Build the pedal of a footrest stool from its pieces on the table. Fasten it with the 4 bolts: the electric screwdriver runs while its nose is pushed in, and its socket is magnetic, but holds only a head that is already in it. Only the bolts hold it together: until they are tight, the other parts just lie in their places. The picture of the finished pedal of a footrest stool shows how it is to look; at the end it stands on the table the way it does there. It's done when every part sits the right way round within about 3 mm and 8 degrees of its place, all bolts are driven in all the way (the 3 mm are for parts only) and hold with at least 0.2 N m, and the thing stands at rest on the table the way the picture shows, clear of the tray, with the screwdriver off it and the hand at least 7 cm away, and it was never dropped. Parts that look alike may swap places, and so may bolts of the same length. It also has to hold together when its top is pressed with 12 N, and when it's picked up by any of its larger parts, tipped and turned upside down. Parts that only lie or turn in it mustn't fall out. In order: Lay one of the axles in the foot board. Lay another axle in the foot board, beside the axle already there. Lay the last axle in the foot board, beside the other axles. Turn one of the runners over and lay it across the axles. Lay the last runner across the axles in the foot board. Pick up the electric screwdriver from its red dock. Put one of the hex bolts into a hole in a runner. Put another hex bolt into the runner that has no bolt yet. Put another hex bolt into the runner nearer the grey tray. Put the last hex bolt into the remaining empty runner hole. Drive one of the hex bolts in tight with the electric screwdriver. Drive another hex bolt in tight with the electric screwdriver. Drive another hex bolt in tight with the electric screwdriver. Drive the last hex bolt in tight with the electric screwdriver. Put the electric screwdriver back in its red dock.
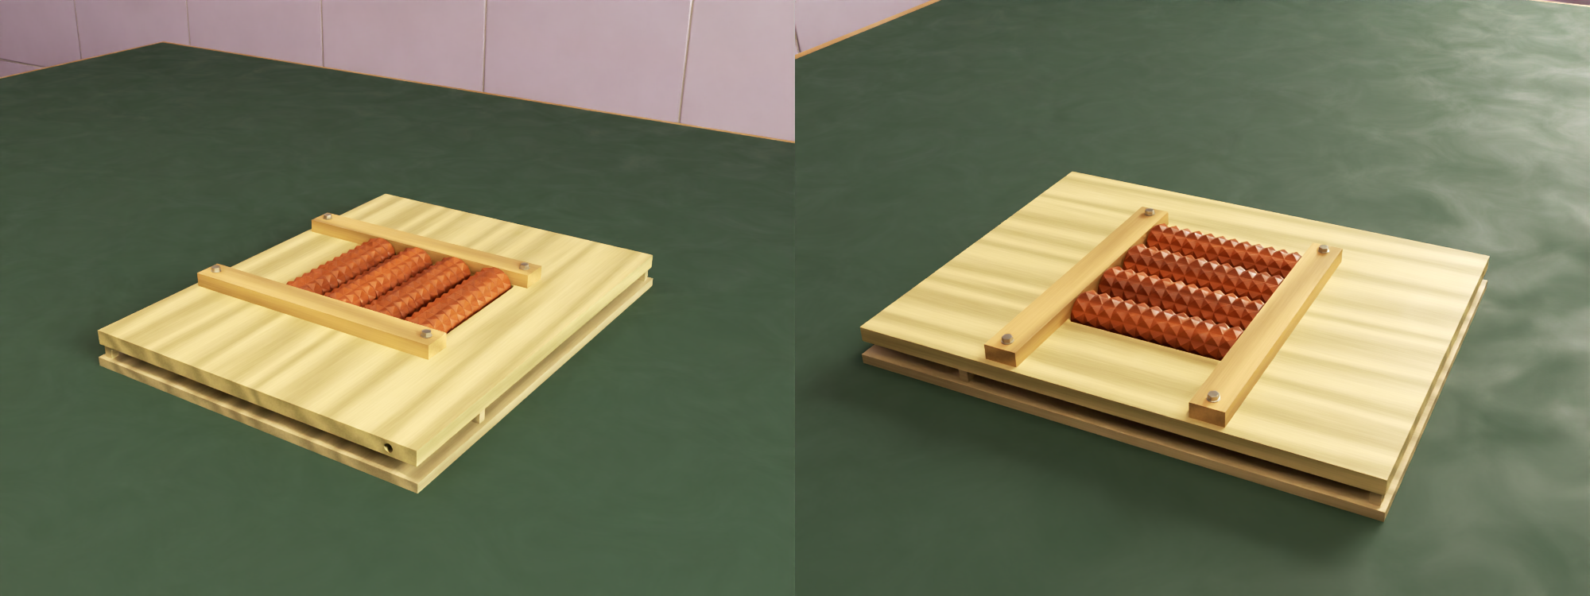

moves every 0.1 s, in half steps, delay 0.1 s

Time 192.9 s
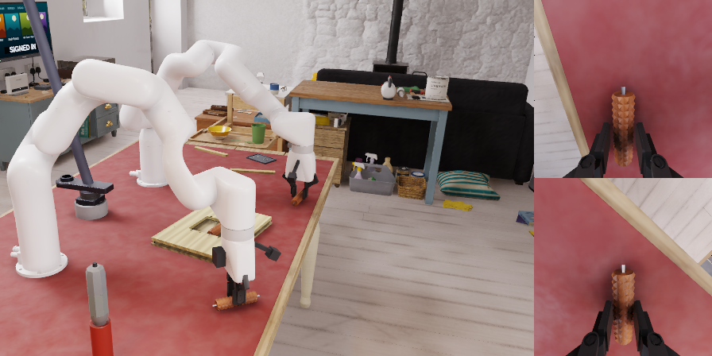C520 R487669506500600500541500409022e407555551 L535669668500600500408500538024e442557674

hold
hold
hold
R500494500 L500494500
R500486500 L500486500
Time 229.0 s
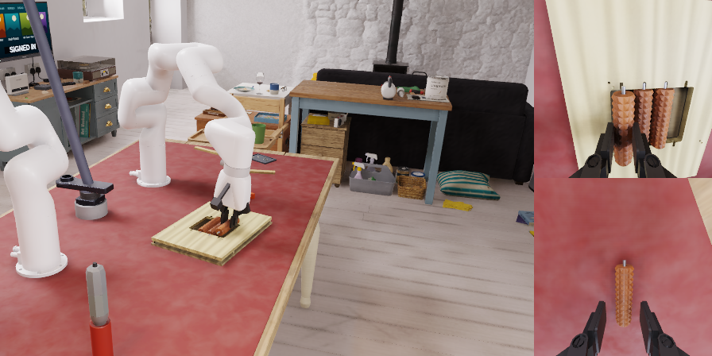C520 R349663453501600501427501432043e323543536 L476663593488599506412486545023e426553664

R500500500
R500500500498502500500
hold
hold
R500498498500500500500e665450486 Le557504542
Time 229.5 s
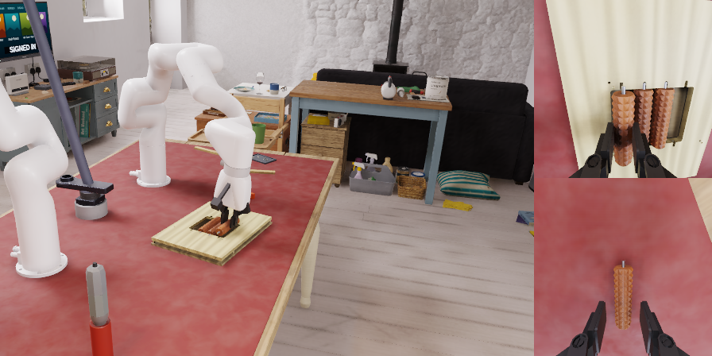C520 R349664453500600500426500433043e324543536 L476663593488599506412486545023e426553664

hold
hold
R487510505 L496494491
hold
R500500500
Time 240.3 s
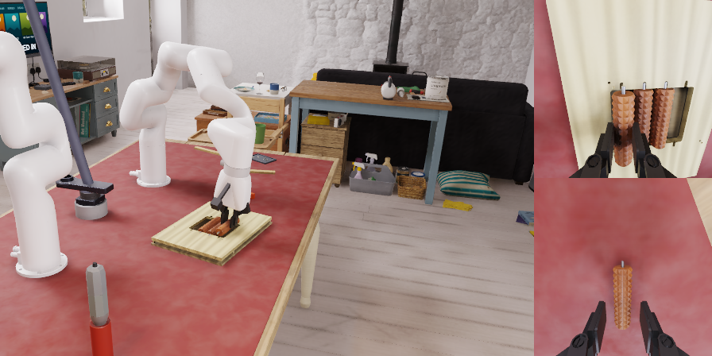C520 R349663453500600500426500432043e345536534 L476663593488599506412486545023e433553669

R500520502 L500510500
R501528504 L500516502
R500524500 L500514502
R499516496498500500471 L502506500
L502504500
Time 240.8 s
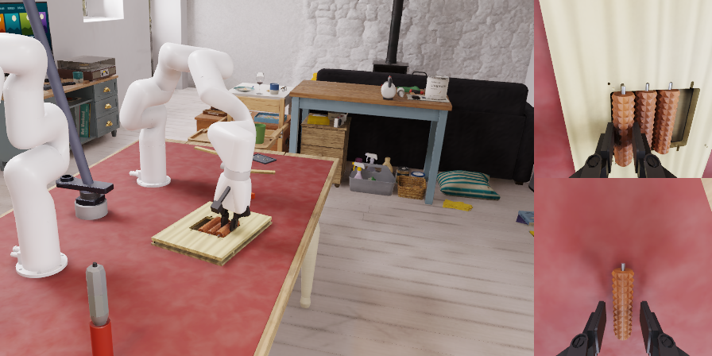C520 R349669453500600500427500432043e363537528 L477665593488599506412486545023e433554669

L500504500
R502500500 L500504500
hold
L500502500
L500502500
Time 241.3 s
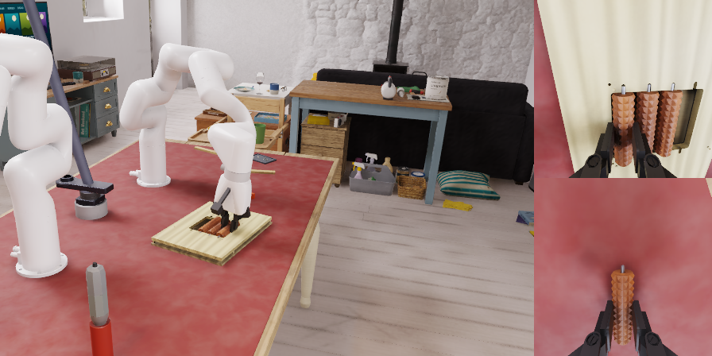C520 R349669453500600499426500432023e364537528 L477666593488599506412486545023e434555668

hold
R500498502 L500502500
R500490502
R500480500
R500472498
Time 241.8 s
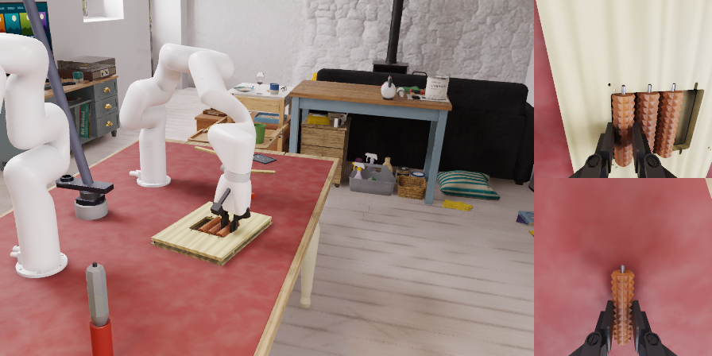C520 R349667453500600500426500432023e355536530 L477666593488599506412486545023e434555668

R498470500
R500470498
R500480500
R500490500
hold
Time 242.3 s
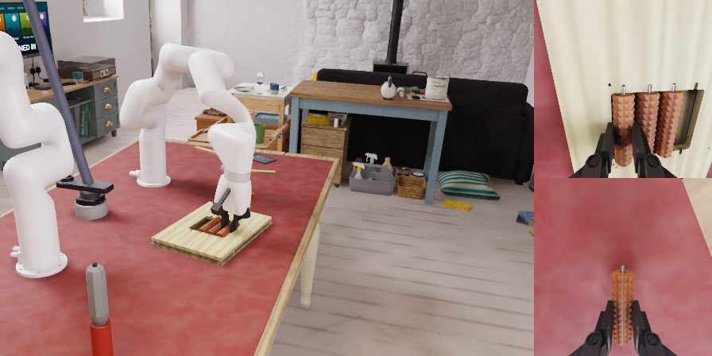C520 R349661453500600499426500432023e341537537 L477666593488599506412486545023e434555668

hold
hold
Re535494494 Le512504507
hold
hold
hold
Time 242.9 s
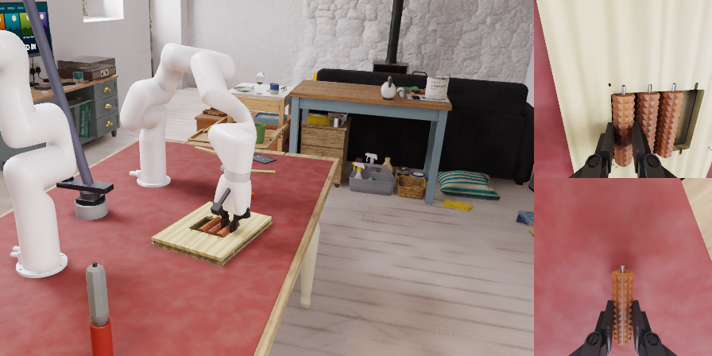C520 R349661453500600499426500432023e345536536 L477666593488599506412486545023e435555669

hold
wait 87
L500500500500500500514
L500500500500500500506
hold
hold
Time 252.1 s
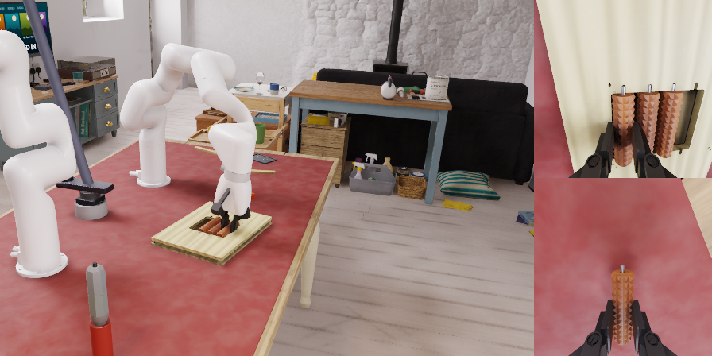C520 R349661453500600499426500432023e345536536 L477666593488599506412486545027e435555669

hold
R504486501 L500488500
R510470506502500500500 L502470501500500500507
R530460522 L510448514500498500500
R554460545504502501500 L516436533502494500500
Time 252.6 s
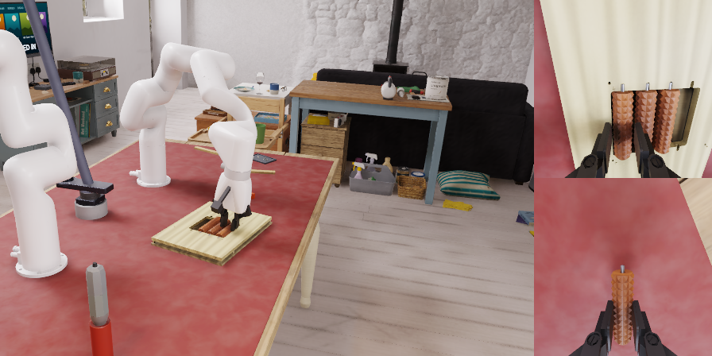C520 R351657454500600500426500433023e339537542 L477662593488599506412486545030e434553671

R572470563508504506500 L519442563501484498500
R583482571512506507500 L518454584501476498500
R590496577515510511500 L521470600503466497500
R590502577517514512500 L519482596503462497500
R589508580522514513500 L515492589503462497500
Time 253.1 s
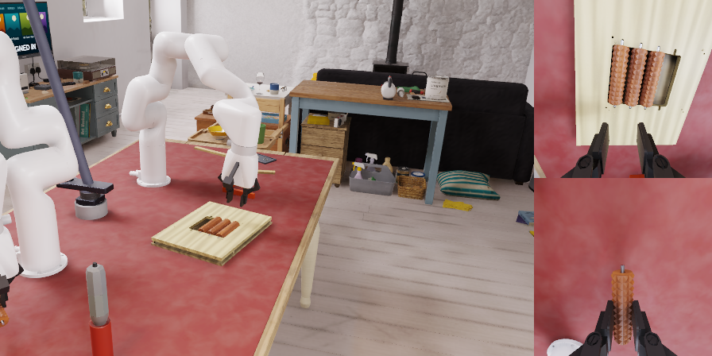C520 R370652471494600507422500437023e334538549 L482650612489599505404488526036e425543683

R591510579522516513500 L515496591503462495500
R588510576520518516500 L515498589503462495500
R591508579520518516500 L513500589503462497500
R589506580518520516500 L515502591503462497500
R586504576516522517500 L514504587503462495500
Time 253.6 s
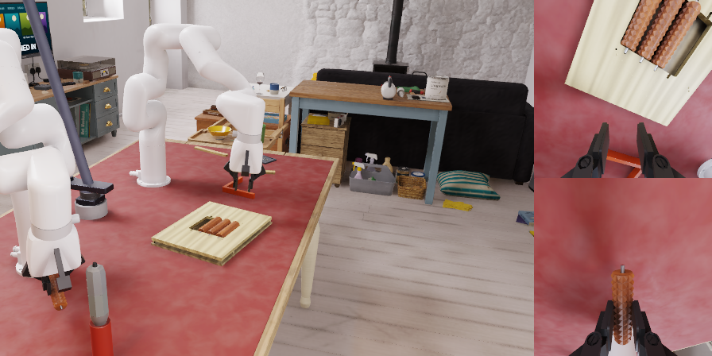C520 R393654491483595526413499450023e347536541 L486649636491599504401491491036e416538692

R588504578517524519500 L514504587503462495500
R589502580515526519500 L515504589501462496500
R589498580508528519500 L513504589501462498500
R586494578504530516500 L515502589501462498500
R587490580499530515500 L515502589501462498500
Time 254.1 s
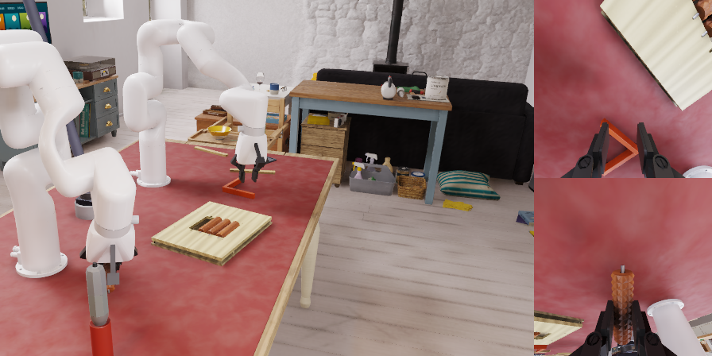C520 R416654511476588540405487470023e363536537 L489650659493600503410495458036e410536697

R583488581495532512500 L514502587501462496500
R580488586487532507500 L513504589501462496500
R572488588482532502500 L514502587501462496500
R565488593479530499500 L515504589501462498500
R560488599476528495500 L515502591501462498500
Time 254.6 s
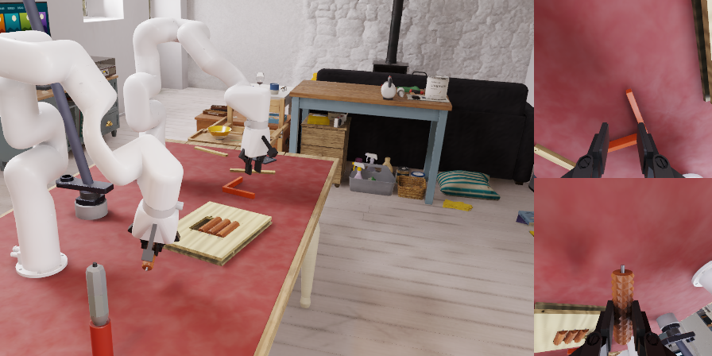C520 R436651534480590538402478499023e365536540 L493651682495600502429498429036e407536701

R549490603476526493500 L513504589501462498500
R542490607473526490500 L512504587501462496500
R534492611472524486500 L515504589501462496500
R530492610472524484500 L515506591500462498500
R522494610474522484500 L515508589500462498500
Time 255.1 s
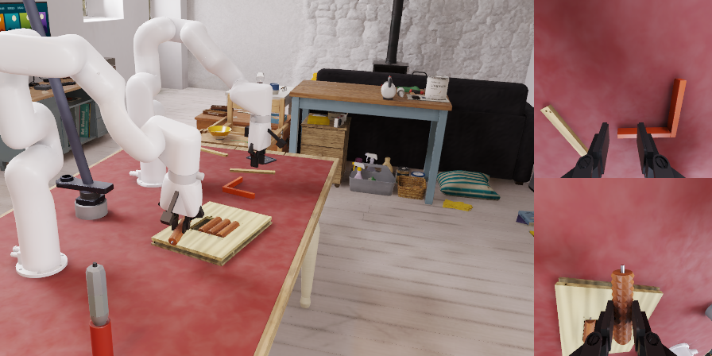C520 R447649558492597522404486524023e361535544 L496652703497600501455500411036e408536703

R519496615473520482500 L515512591499460496500
R517500613475518481500 L515520589500464498500
R517506613477516483500 L517526597501466498500
R516518609484512485500 L516536593501472498500
R513530600489508490500 L513548579500482498500
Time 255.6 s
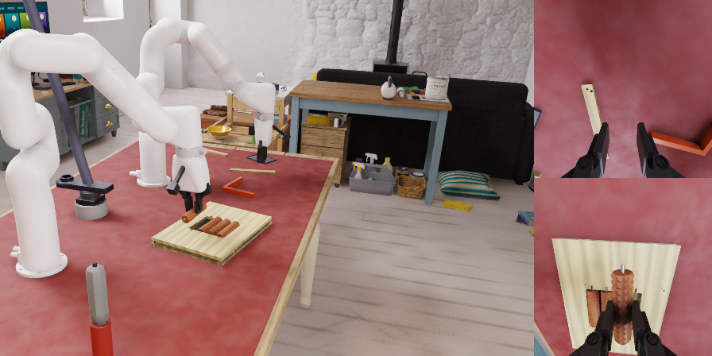C520 R452648587508600499409508541023e365536548 L501656727499600500486500401036e416537706

R509546574495504495500 L509550553500490498500
R507554546 L503544528
R502554516500502498500 L502526508
R501540504
R501520498
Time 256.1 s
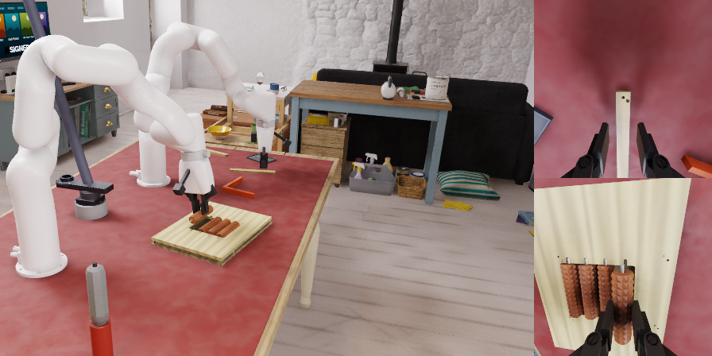C520 R454661604513599493412514545023e382540554 L502667739500600499496499400036e426541709

hold
hold
L500500500
hold
R500500500
hold
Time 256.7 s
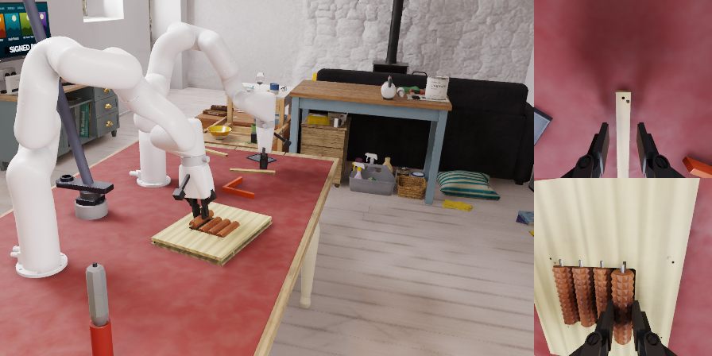C520 R454662604513599493412515545023e382540554 L502667739500600500496500400036e426541708

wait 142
R500504500 L500510500
R500512502 L500524500
R500514502 L500530498
R500510500 L500524500500500500474
R500506500 L500512500
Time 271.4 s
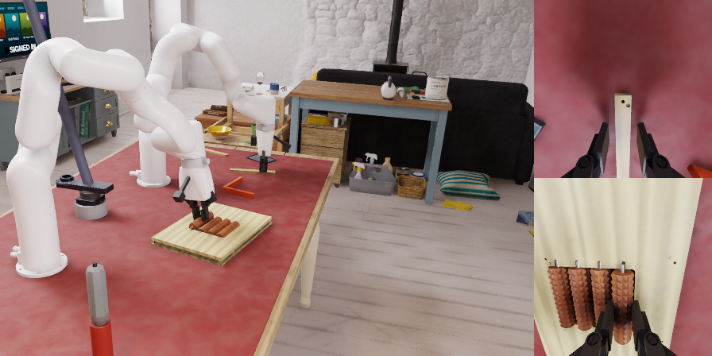C520 R454665604513599493412515545023e384541554 L502671739500600500496500400036e430543709

R498506500
R500504500
R500502500 L500500500
R500502500
R500502500
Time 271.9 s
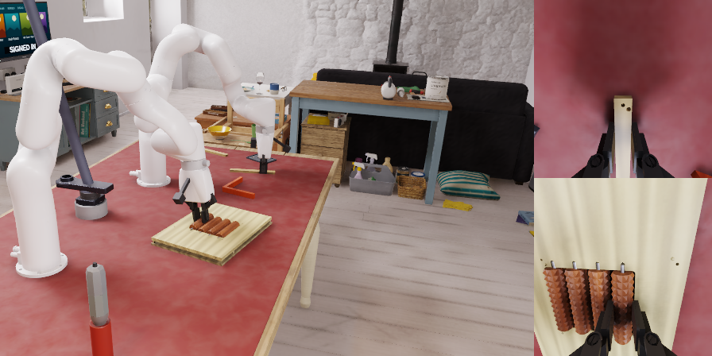C520 R454666604513599493412515545023e385542555 L502672739500600500495500400019e430543709

hold
R500502500
R500502500 L500494500
L500486500
L502476500
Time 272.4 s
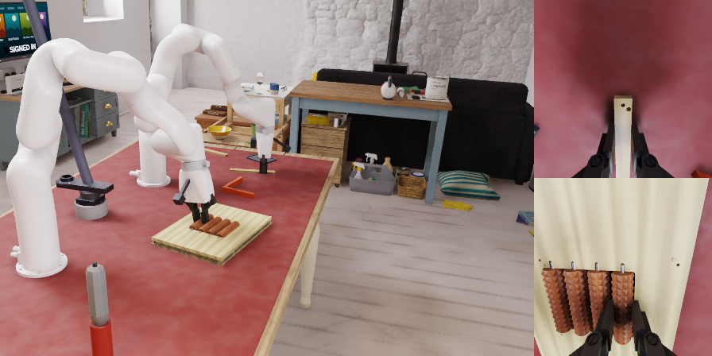C520 R454666604513599493412515545023e385542555 L502672739500600500495500400019e429542709

L500470500
L500470500
L500476500
L500488500
hold
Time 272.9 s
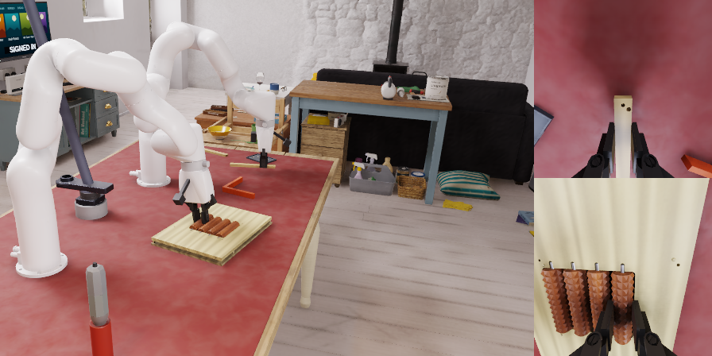C520 R454666604513599493412515545023e385542555 L502665739500600500495500400019e425541708

hold
hold
hold
Re491498512
hold
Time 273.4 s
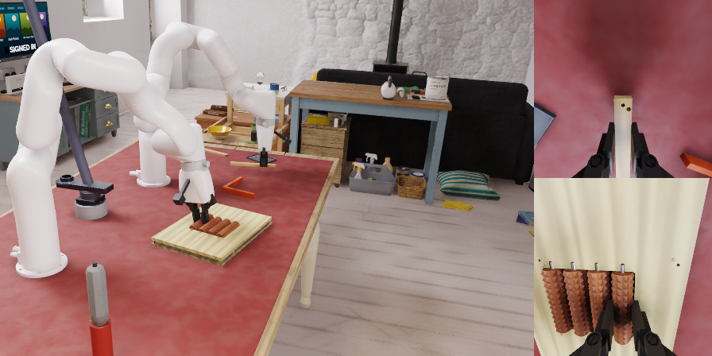C520 R454666604513599493412514545023e384542556 L502665739500600500495500400019e425541708

hold
hold
hold
hold
hold
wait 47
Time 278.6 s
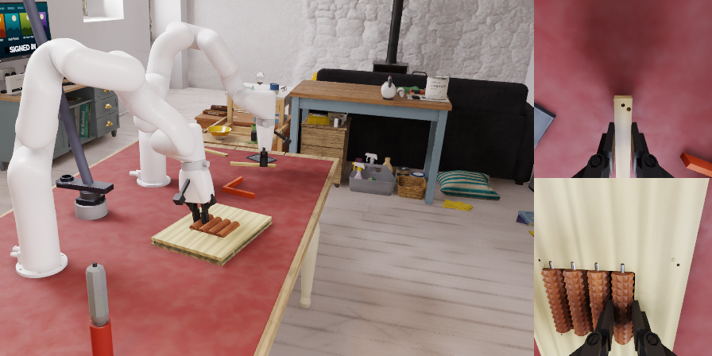C520 R454666604513599493412515545023e384541556 L502665739500600500495500400019e425541708

hold
hold
hold
hold
hold
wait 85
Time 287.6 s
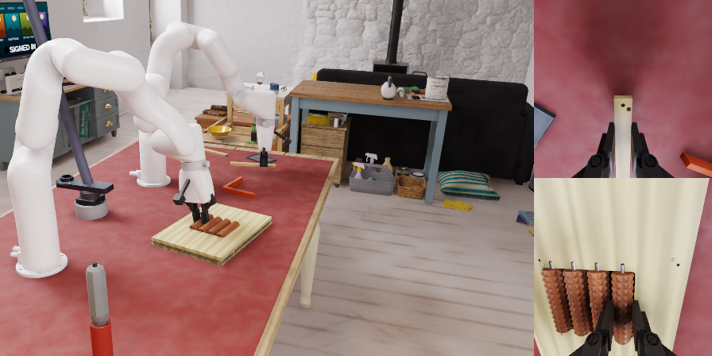C520 R454666604513599493412515545023e384541556 L502665739500600500495500400019e425541708

hold
R500500500500500500515
R500500500500500500506
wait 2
R500498500 L500496498
R498482500 L499482494
R497462503502500500507 L498464482498500500500
